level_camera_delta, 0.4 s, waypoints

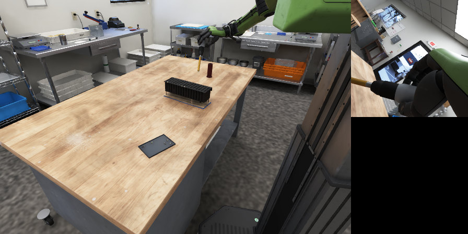R 150 249 1159, -72 69 10, -65 -61 -44, 28, tips 15 23 124, 24 67 126, 6 66 126, -10 43 56. Base. Camera 606, 0 54 84, 100 0 0

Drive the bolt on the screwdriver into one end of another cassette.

R501505501508499500485t503521494i498489496m500493498r500499501 B500500500
